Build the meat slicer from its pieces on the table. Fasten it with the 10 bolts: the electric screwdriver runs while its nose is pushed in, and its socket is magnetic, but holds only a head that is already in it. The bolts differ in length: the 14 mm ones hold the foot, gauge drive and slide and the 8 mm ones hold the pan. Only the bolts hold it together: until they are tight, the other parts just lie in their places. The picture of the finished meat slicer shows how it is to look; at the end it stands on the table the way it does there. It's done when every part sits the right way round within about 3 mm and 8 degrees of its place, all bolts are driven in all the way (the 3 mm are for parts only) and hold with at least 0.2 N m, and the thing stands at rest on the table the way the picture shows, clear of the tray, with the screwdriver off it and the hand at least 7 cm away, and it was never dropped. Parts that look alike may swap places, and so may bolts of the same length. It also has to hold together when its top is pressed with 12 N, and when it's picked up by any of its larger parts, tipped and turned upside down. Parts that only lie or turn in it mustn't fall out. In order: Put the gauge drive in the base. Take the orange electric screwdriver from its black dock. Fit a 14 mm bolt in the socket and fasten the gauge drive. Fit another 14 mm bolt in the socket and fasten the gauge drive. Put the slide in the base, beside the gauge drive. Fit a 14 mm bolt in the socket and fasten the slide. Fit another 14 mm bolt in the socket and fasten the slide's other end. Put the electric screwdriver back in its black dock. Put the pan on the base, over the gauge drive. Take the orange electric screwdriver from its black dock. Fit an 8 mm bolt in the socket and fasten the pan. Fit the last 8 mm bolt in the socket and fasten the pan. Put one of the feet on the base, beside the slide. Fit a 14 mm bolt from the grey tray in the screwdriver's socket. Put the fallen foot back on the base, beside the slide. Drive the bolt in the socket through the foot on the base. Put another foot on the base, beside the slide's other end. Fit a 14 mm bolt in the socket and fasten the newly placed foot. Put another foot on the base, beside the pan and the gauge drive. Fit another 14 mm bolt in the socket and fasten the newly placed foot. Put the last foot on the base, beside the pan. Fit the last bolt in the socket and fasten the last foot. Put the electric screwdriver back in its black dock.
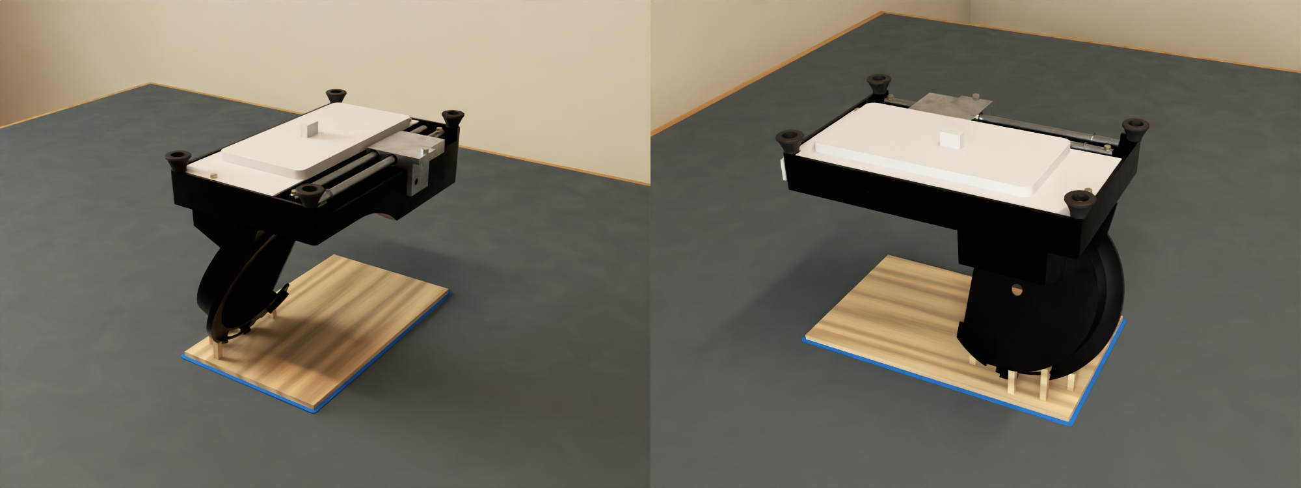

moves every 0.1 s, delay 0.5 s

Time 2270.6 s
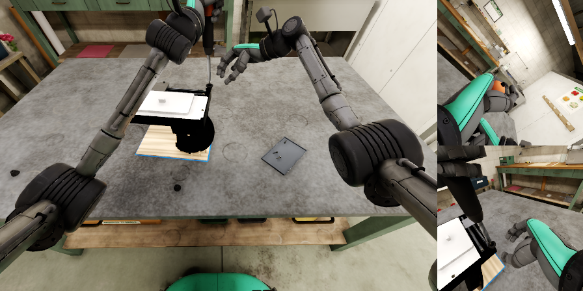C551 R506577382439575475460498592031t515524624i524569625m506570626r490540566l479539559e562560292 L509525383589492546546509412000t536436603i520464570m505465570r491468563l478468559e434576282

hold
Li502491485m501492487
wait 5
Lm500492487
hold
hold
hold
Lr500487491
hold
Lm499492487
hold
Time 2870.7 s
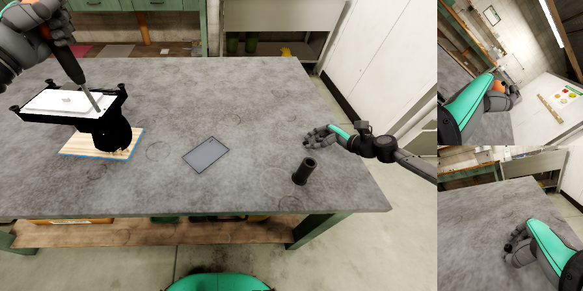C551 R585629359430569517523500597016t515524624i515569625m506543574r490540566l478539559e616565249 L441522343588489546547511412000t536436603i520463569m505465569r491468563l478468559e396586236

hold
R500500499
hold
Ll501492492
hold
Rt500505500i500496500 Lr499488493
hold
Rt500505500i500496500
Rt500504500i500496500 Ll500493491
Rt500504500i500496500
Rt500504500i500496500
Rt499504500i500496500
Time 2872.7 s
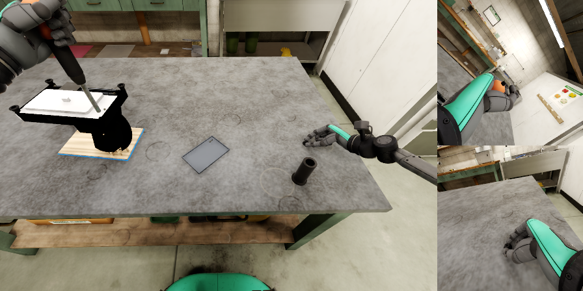C551 R585629359430569517523500597003t515534625i516560626m506543574r490540566l478539559e616565249 L441522343588489546547511412000t536436603i520463569m505465569r490467563l478467559e396586236

Rt501507498m500500497r500500497l500500498
Rm500500497l500501498
Rm500500497r500501498
Rl500501499
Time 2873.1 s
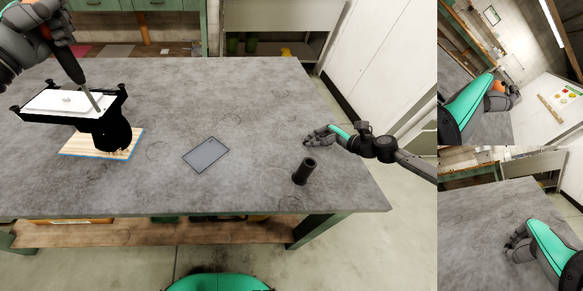C551 R585629359430569517523500597002t515535625i516559626m506544570r490540562l479539556e616565249 L441522343588489546547511412000t536436603i520463569m505465569r491467563l478467559e396586236

Rm500501498r500501499l500501499
R499500500r500501499 Lr501488492l500493491
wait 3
R500499499
R500497499500500498500
R499495500498500493500 Lr500488491
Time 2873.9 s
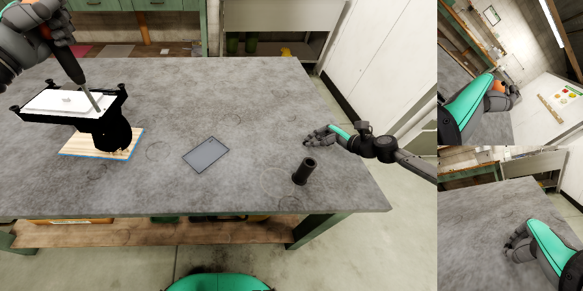C551 R585629359430569517523500597002t515535625i516559626m506545565r490542558l478541552e616565249 L441522343588489546547511412000t536436603i520463569m505465569r491467563l478468559e396586236

R498493501497500487500
R497494501496500483500
R496495500495500480500
R496496500495500478500e501480512
R495497501494500474500
R495497502493500469500
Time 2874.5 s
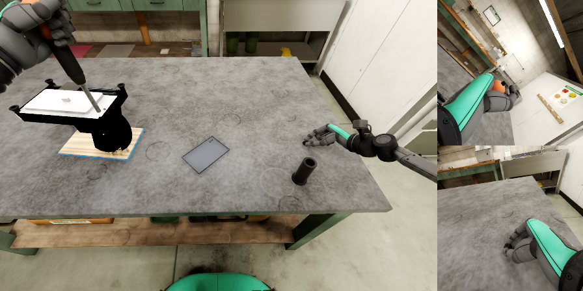C551 R585628359433572516523500597002t515535625i516559626m506545564r490542558l478541552e617562250 L441522343588489546547511412000t536436603i520463569m505465569r491467563l478468559e396586236

R494498503493500466500
R494499503492500464500 Lr500488493
R493501502491500463500e475506534
R492502502491500463500
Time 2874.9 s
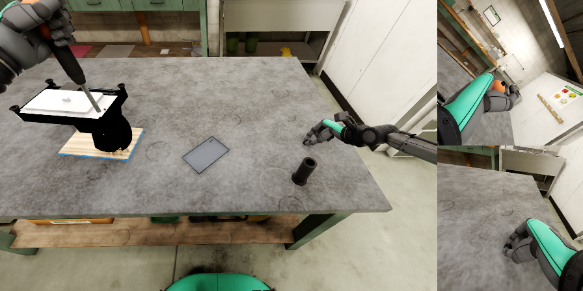C551 R584627359456589510523500597002t515535625i516559626m506545564r490542558l478541552e619552254 L441523343588489546547511412000t536436603i520463569m505465569r491468562l478468559e396586236

R492504502492500464500
R492505501492500465500
R494505500493500470500 Lr499488493
R495506499494500477500
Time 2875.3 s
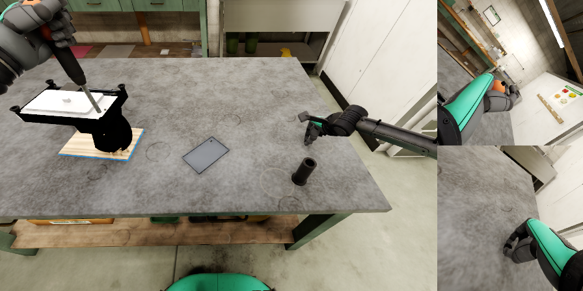C551 R583627360503600499522500597002t515535625i516559626m506545564r490542558l478541552e614553263 L441523344588489546547511412000t536436603i520463569m505465569r491468562l478468559e396586236

R497506499496500486500
R499504498i501494498
R500502498t500503499i500497499
Rt500499500i500501500 Lr500488492
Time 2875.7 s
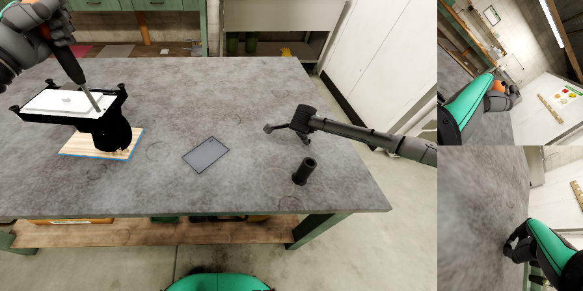C551 R582627360552584488522500597002t515535625i516559626m506545564r490542558l478541552e600556277 L441522343588489546547511412000t536436603i520463569m505465569r491468562l478468559e396586236

hold
Rt500498500i500501500 Ll501493491
Rt501498500i500502500
Rt500496500i499504500
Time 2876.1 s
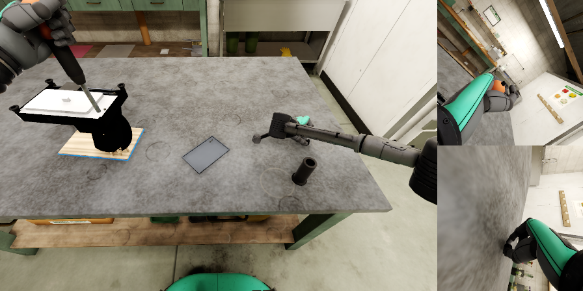C551 R582629360570570484522500597002t515535625i516559626m506545564r490542558l478541552e591559283 L441522343588489546547511412000t536436603i520463569m505465569r490467563l478468559e396586236

R500500500t500492500i499508500m500500502r500500502l500498502
Rm500497505l501498503
Rm500499504r500499506l500499505
hold
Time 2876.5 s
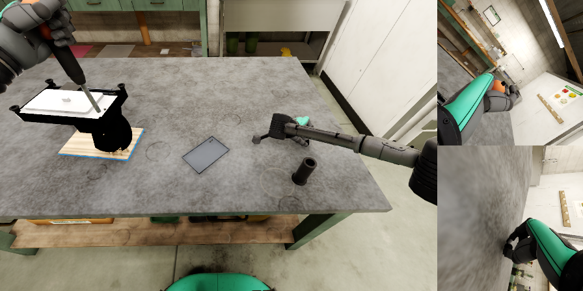C551 R582629360570570484522500597004t515533625i516561626m506545564r490542558l478541552e591560283 L441523343588489546547511412000t536436603i520463569m505465569r490467563l478468559e396586236

Rm500500502r500499505l500500503 Ll500493492
Rm500500502
Rm500500502l500500502
Rm500500502 Lr501488492
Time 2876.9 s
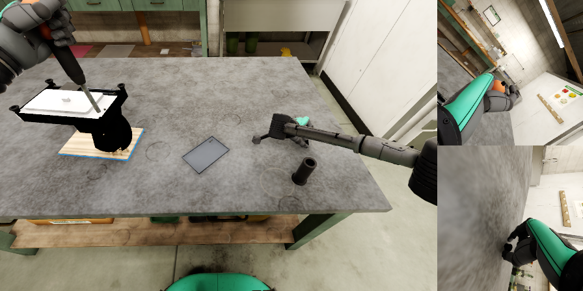C551 R582629360570570484522501597014t515526625i515567626m507544567r490542559l479539554e591560283 L441522343588489546547511412000t536436603i520463569m505465569r490467563l478468559e396586236

R500496500m500500502e500495502
R500492500m500500502
R501488499501500502500m500500502l501500500 Lr500488491
R502485499502500507500
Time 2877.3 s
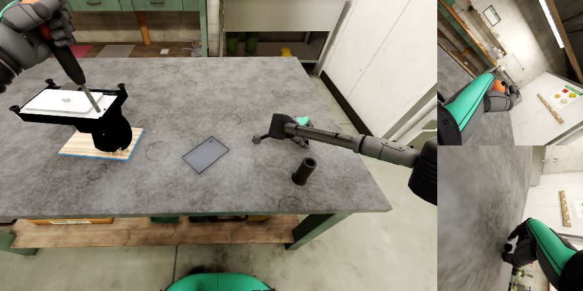C551 R582629360570570484522501597016t515525625i515569626m507543570r490540566l479539558e591560283 L441522343588489546547511412000t536436603i520463569m505465569r490467563l478468559e396586236

R505485499503500516500m499501502
R509488498505500525500
R512492497507501532500t500499500i500501500
R513495496508501538500t500501500i500499500
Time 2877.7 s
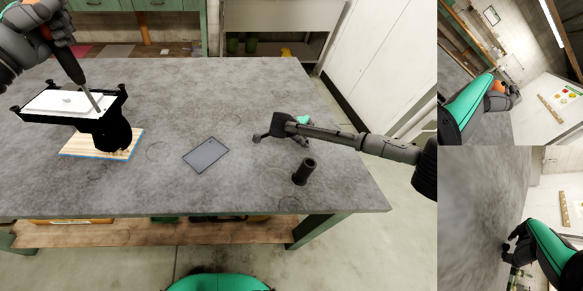C551 R582627360569571484522500597016t515525625i515569626m507543573r490540566l478539560e593558283 L441523343588489546547511412000t536436603i520463569m505465569r491467563l478468559e396586236

R513496496509500540500t500499500i500501500e537488459
R514497496510500540500t500500499i500499500
R513498496509500539500t500498500i500501500
R512499496508500536500i500501499 Lr500488493
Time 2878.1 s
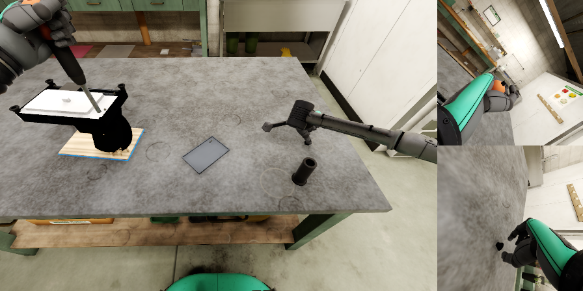C551 R584623360542590490523500597017t515524625i515570626m506544574r490540566l479539559e606554273 L441523343588489546547511412000t536436603i520463569m505465569r491468562l478468559e396586236

R512500497508500533500t500498500i500502499
R511500498507501528500e505509483
R511500499506501525500
R509502498505500523500e497523489 Lm500491491
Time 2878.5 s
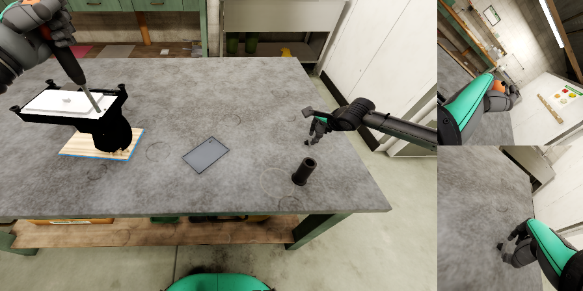C551 R586622359493600501522500597017t515524624i515570626m506544574r490540566l479539559e617550261 L441523343588489546547511412000t536436603i520463569m505465569r491468562l478468559e396586236

R507500500505501519500
R505501499504501514500
R502500499502500508500
Lr499488493
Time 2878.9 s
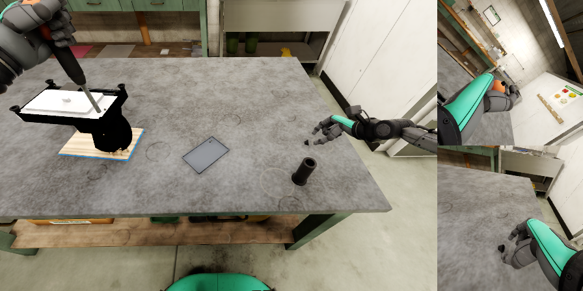C551 R589621358446583512522500598021t515522624i515572625m506544575r490540566l479539559e621552250 L441523343588489546547511412000t536436603i520463569m505465569r491468562l478467559e396586236

hold
hold
hold
Lm500491492
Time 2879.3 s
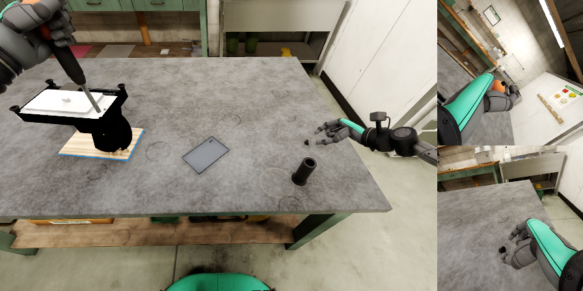C551 R591621358431570517523499597021t515522624i515572625m506544575r490540566l479539559e620559247 L441523343588489546547511412000t536436603i520463569m506465568r491468562l478468559e396586236

hold
Lr500488492
hold
hold
hold
hold
hold
hold
hold
hold
hold
hold
Lr501488492
hold
hold
Lr500488491
Lm499491492
hold
hold
hold
hold
hold
hold
Lm500491492
hold
hold
Ll500493491
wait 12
Lr499488491
hold
hold
hold
Lr500488492
hold
hold
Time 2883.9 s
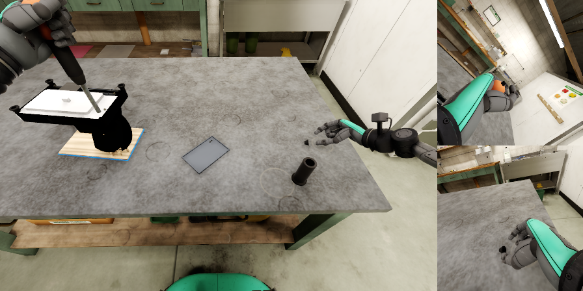C551 R591621358430569517523500597021t515522624i515572625m506544575r490540566l479539559e620560247 L441523343588489546547511412000t536436603i520464569m505465569r490468562l478468559e396586236

Lm500491492
hold
hold
hold
hold
Lr500488493
hold
hold
Ll501492492
hold
hold
hold
Ll500493492
hold
Lr500488493
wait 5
Lr501488492
Ll500493491
hold
hold
R500500500500499498500 Lr500488491
R501500502499496492500
R501501502498495490500
R499503502499497494500
R494508501
R489512502
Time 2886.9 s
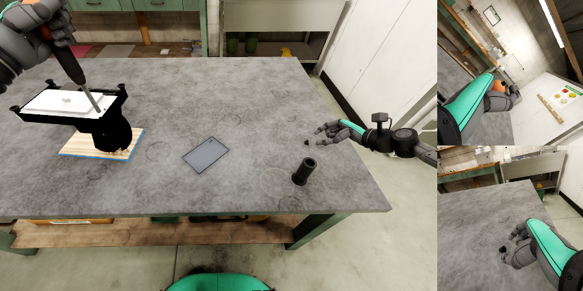C551 R591621358430569517523500597021t515522624i515572625m506544575r490540566l479539559e620560247 L441523343588489546547511412000t536436603i520463569m505465569r491467563l478468559e396586236

R488513502
R489512501
R493509500
R495505500
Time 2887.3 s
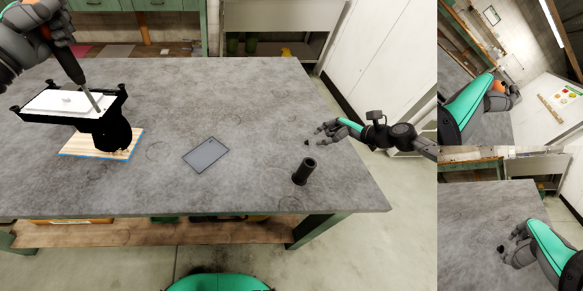C551 R591622358436576512518500598021t515522624i515572625m506544575r490540566l479539559e619559249 L441523343588489546547511412000t536436603i520463569m505465569r491467563l478468559e396586236

R498502500
hold
hold
Rt500504500i500497500 Li501491487
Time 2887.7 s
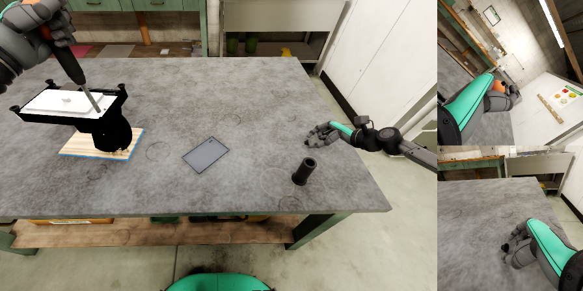C551 R587628359436576512517499598021t515522624i515572625m506544575r490540566l479539559e617562251 L441523343588489546547511412000t536436603i520463569m505465569r491467563l478468559e396586236

Rt500505500i500496500
hold
Rt500499500i500499500
Rt500501500i500499500m500500499r500500499l500500499
Ri500499500m500500497r500500498l500500498
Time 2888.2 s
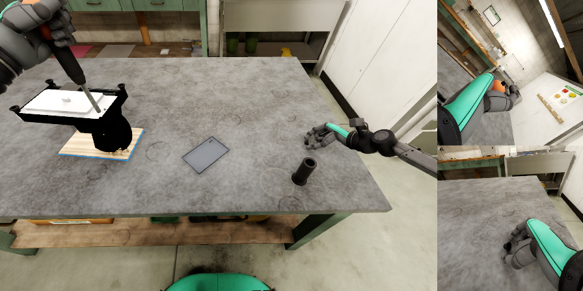C551 R585629359437576512518499598021t515522624i515572625m506544575r490540566l479539559e617563251 L441523343588489546547511412000t536436603i520463569m505465569r491467563l478468559e396586236

Lr499488491
Rt500502500i500498500m500500498r500500498
Rl500500499
Rt500502500m500500499 Li501491486
Ri500498500
Rt500502500
hold
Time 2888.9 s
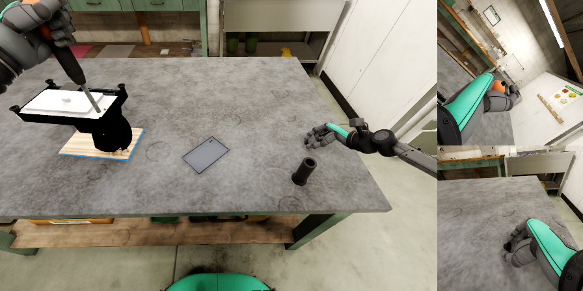C551 R585629359437576512518499598014t515527624i516568625m506544572r490540564l479539558e617563251 L441523343588489546547511412000t536436603i520463569m505465569r491467563l478468559e396586236

Rt500502500i500498500
Lr500488491
hold
Rt500502499i500497499
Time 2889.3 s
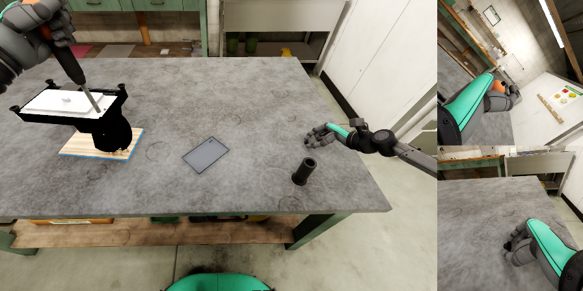C551 R585629359437576512518499598011t515529624i516566625m506544571r491540563l479539557e617563251 L441523343588489546547511412000t536436603i520463569m505465569r490467563l478468559e396586236

hold
hold
Rt500502500
hold
hold
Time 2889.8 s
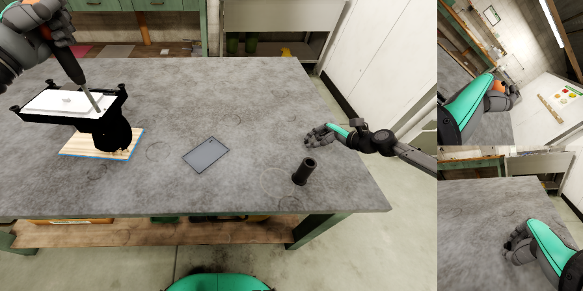C551 R585629359437576512518499598009t515530624i516565625m506544571r491540563l479539557e617563251 L441523343588489546547511412000t536436603i520463569m505465569r490468563l478468559e396586236

hold
hold
hold
Lr501488493
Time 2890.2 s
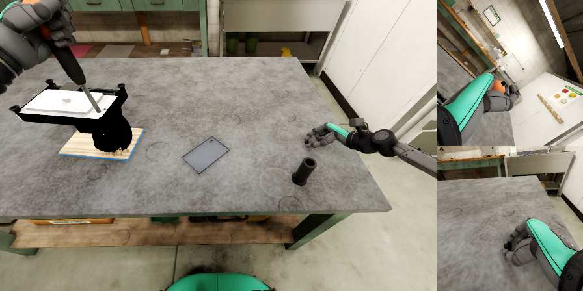C551 R585629359437576512518499598008t515530624i516564625m506544571r491540563l479539557e617563251 L441523343588489546547511412000t536436603i520463569m505465569r491468562l478468559e396586236

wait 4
R500498499
R500497499499500498500 Lr500488493
R499496500499500494500
R498494501498500489500
R496494500497499483500e506476509
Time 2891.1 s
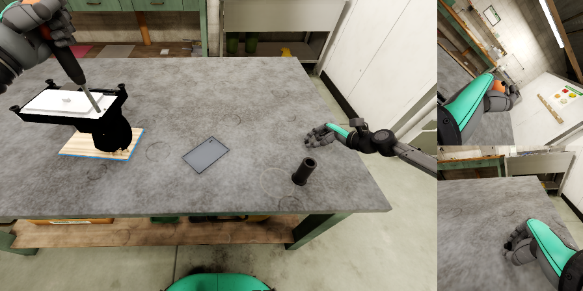C551 R585629359437576512518499598008t515531624i516564625m506544571r491540563l479539557e617563251 L441523343588489546547511412000t536436603i520463569m505465569r491468562l478468559e396586236

R496494500496499479500i500499500 Li502491486
R495495500495500475500
R494497501495500470500
R494498502495500466500
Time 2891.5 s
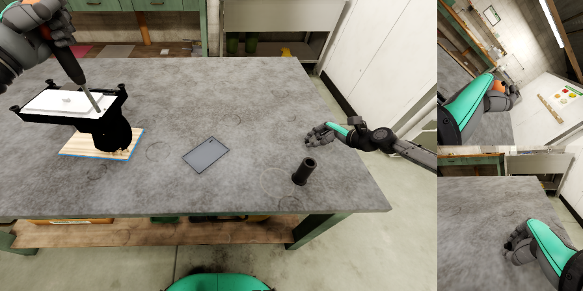C551 R585628359441580511518500598008t515531624i516564625m506544571r491540563l479539557e617561252 L441523343588489546547511412000t536436603i520463569m505465569r491468562l478468559e396586236

R493499502495500465500 Lr499488493
R492501502495500466500 Li501491486
R493504501494501467500
R494504501495501471500e475507527
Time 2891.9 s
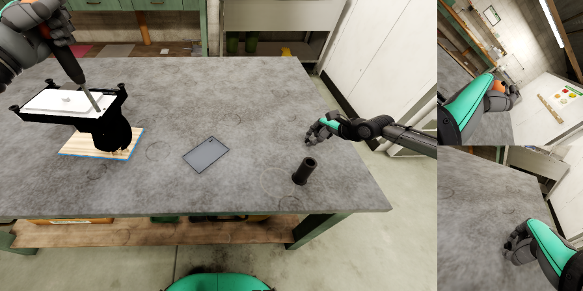C551 R584627359471596504517501599008t515531624i516565625m506544571r491540563l479539557e619552255 L441522343588489546547511412000t536436603i520463569m505465569r491468562l478468559e396586236

R495505500496500478500 Lr500488492
R497504500497500486500
R499504499498500493500
Rt500501500i500499500
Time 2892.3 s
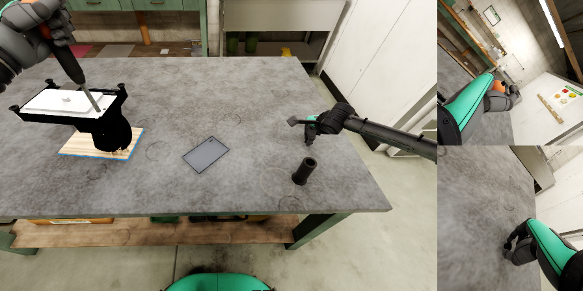C551 R583627360520598497517500599008t515531624i516565625m506544571r491540563l479539557e613554264 L441522343588489546547511412000t536436603i520463569m505465569r490467563l478468559e396586236

Rt500501500i500499500
Rt500499500i500501500
Rt500498500i500502500
Rt500497500i500503500
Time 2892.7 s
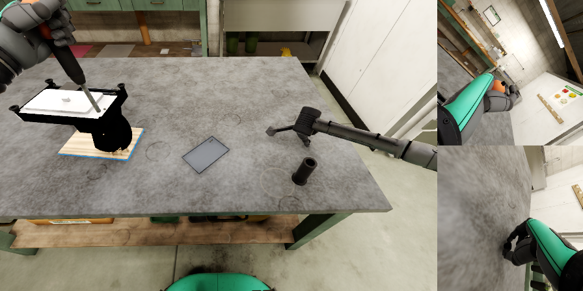C551 R583629360546588492517500598008t515531624i516565625m506544571r491540563l479539557e604557273 L441522343588489546547511412000t536436603i520463569m505465569r490467563l478468559e396586236

Rt500496500i500503500
Rt500493500i500505500m500500502r500500501l500500501
Ri499504500r500500502l500500502
Rm500500502 Lr501488491
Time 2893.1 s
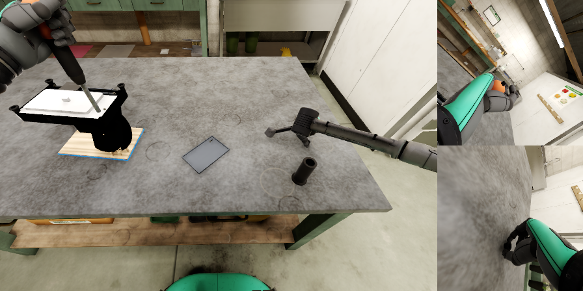C551 R583629360547588491517501598009t515530624i516566625m506544571r491540563l479539557e604557274 L441522343588489546547511412000t536436603i520463569m505465569r491467563l478468559e396586236

Rm500500502r500500502
R500498500t500499500l500500501
R500493500
R501487500501500502500
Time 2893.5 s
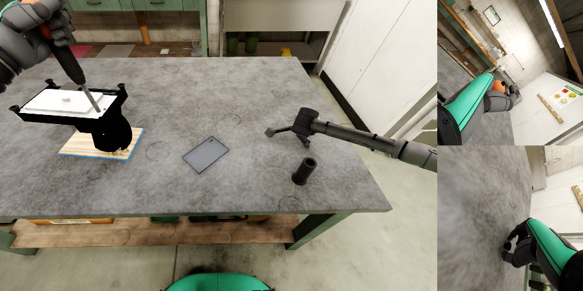C551 R583629360547588491517501598017t515525624i516570625m506544572r491540564l479539557e604557274 L441522343588489546547511412000t536436603i520463569m505465569r490467563l478468559e396586236

R501481499502500507500 Lr500488491
R502479499502500516500
R504480499504500527500
R505485499505500530500
R505489499504500525500
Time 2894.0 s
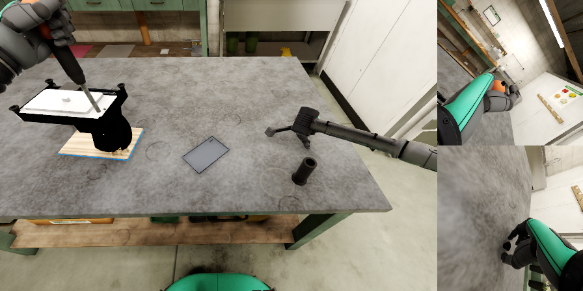C551 R583628360547588491517501598021t515522624i515572625m506544574r491540566l479539559e604557274 L441522343588489546547511412000t536436603i520463569m506465569r491467563l478468559e396586236

R503493500503500517500
hold
hold
hold
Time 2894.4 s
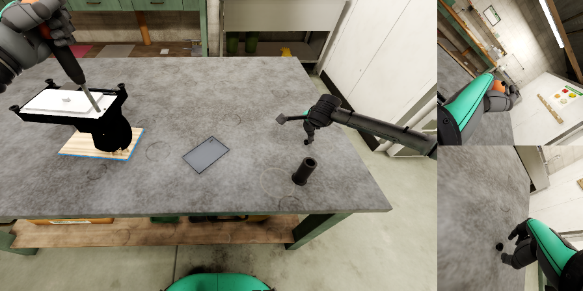C551 R583620360526596495517500599021t515522624i515572625m506544574r491540566l479539559e611553267 L441522343588489546547511412000t536436603i520463569m505465569r491468562l478468559e396586236

Lr500488493
hold
hold
hold
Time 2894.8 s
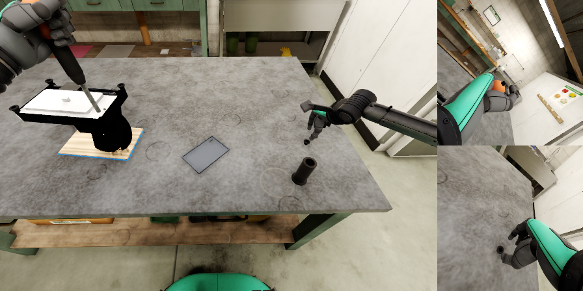C551 R583617360500600500517500599021t515522624i515572625m506544574r491540566l479539559e616551261 L441522343588489546547511412000t536436603i520463569m505465569r491468562l478468559e396586236

Lr499488493
hold
hold
hold
Lr500488492
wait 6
Li501491485r500488491
hold
hold
hold
hold
hold
Ll501492491
hold
Lr501488491
hold
Li502491486
Ll500493492
hold
hold
Lr500488493
hold
hold
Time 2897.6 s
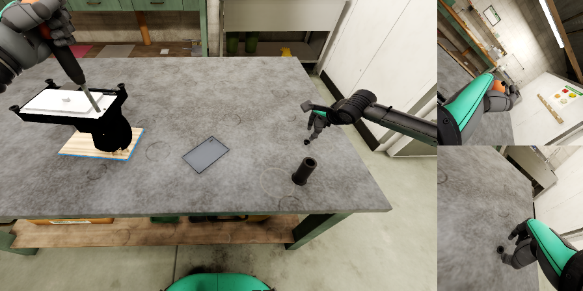C551 R583617360501600500517500598021t515522624i515572625m506544574r491540566l479539559e616551261 L441522343588489546547511412000t536436603i520463569m506465569r491468562l478468559e396586236

Li501491486
hold
hold
hold
hold
hold
hold
Lr499488493l500493492
hold
hold
hold
Lr500488492
hold
hold
hold
hold
hold
hold
hold
hold
Ll500493491
hold
hold
Lr501488491
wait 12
Lr500488491
hold
hold
hold
hold
hold
Lr500488493
hold
hold
hold
hold
Lr499488493
hold
hold
